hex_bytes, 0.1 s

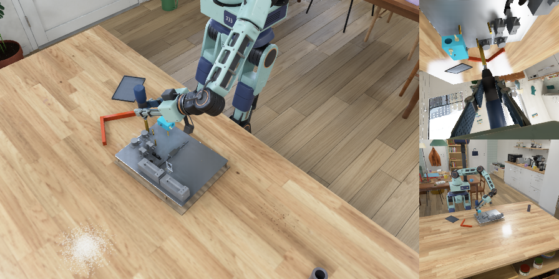R -217 837 863, -77 49 42, -47 1 -88, 29. Base. Camera 1765, 0 75 66, 100 0 0

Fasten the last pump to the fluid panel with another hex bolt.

800800800800800800FFF800800800
